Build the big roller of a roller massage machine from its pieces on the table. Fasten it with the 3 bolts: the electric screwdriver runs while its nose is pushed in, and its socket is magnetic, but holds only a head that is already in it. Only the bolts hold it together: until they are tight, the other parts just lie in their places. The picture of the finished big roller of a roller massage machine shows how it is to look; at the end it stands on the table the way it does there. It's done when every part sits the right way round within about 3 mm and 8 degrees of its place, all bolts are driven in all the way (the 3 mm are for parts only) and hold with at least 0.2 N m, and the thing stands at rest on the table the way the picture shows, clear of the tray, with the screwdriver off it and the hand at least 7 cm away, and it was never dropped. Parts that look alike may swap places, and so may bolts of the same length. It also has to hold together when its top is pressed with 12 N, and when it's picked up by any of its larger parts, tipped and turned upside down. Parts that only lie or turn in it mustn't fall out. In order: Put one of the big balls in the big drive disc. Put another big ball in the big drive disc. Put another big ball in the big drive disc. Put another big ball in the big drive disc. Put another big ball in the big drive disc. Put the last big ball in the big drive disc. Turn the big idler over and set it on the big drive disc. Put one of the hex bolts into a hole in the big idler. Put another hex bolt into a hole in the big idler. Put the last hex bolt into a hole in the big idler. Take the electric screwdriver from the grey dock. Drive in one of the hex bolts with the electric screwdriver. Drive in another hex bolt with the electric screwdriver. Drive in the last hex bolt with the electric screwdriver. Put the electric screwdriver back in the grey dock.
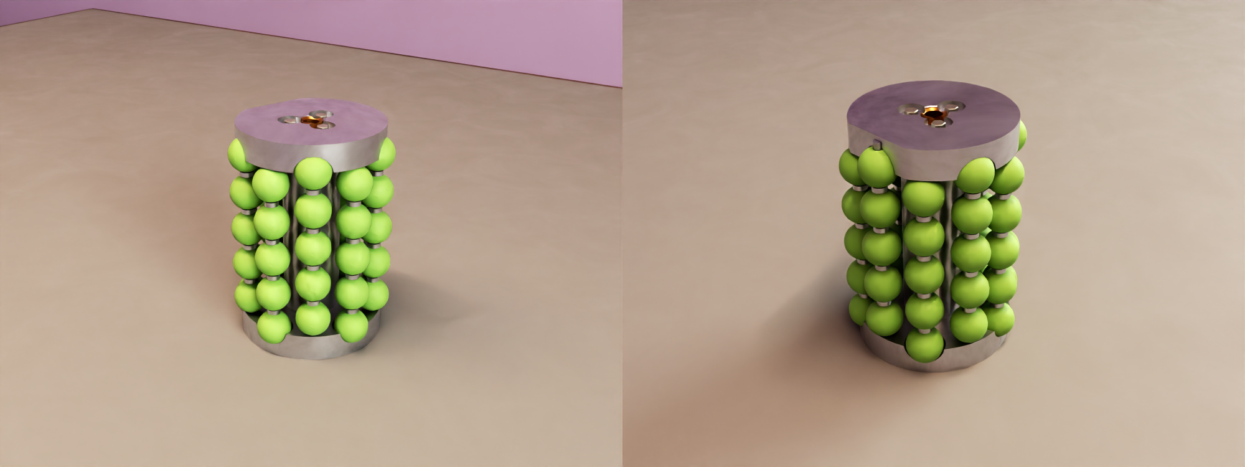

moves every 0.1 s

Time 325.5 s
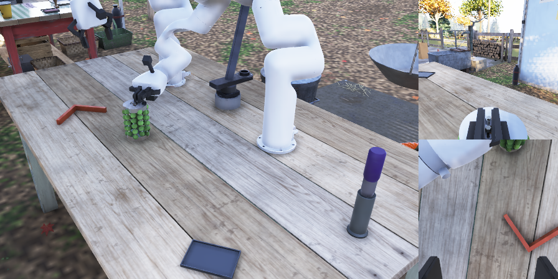C530 R402598587528595488431511429089e421542694 L441626539476500403403498524006e528551576

R515515471491492485500e471513488
R514514472491492485500
R515515471491492484500
R514514470491493484500
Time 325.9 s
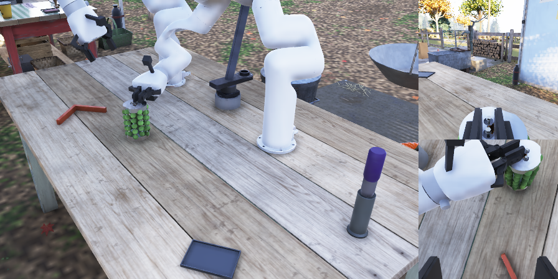C530 R409604574550585482443516419089e409547688 L441626539476500403403498524012e528551576

R513514470492493485500 L501495503500500500540
R513513470491492485500 L501487507500500500540
R514512471491492485500e470531478 L502476504503499501540
R514512470491492485500 L502465494507497501535
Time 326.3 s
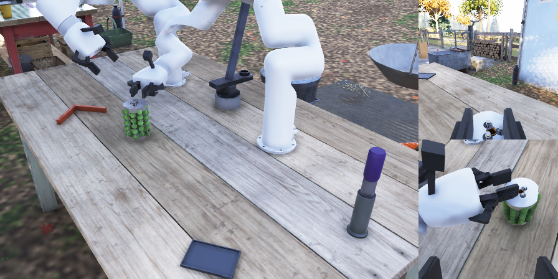C530 R414610562570568479457517411089e396558678 L442621541476502403403497524036e530548574

R517511469491492485500 L504464477510495502500
R516511470491492485500 L507474462511495502500
R515512472492492485500 L510486452510495501500
R515510471491492485500 L508490447510495502500
